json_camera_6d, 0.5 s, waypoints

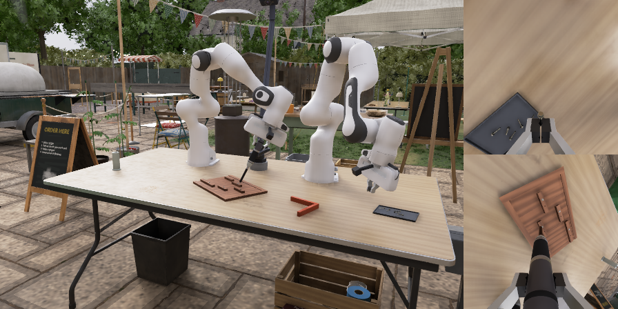R 127 -44 1637, -44 88 14, -89 -41 -20, 30. L 543 133 1373, -20 93 30, -26 -35 90, 2. Camera 511, 0 -98 -21
{"right": {"position": [0.127, -0.044, 1.637], "rotation": [0.114, 0.214, -0.970, -0.889, -0.414, -0.196], "gripper": 0.030}, "left": {"position": [0.543, 0.133, 1.373], "rotation": [-0.945, -0.103, -0.310, -0.258, -0.345, 0.902], "gripper": 0.002}}

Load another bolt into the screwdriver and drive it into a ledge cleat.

{"right": {"position": [0.128, -0.118, 1.580], "rotation": [0.115, 0.208, -0.971, -0.933, -0.313, -0.178], "gripper": 0.000}, "left": {"position": [0.426, 0.103, 1.408], "rotation": [-0.901, -0.355, -0.250, -0.063, -0.463, 0.884], "gripper": 0.000}}
